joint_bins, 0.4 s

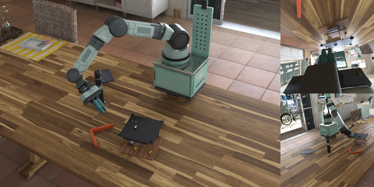R joints 37 63 14 71 34 74 48, 540 -150 179, 6 77 -63, -100 7 0, 6. Camera 1577 808 1263, -67 -47 -58, -55 83 -4

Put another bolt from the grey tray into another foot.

122 166 156 110 151 152 120 1
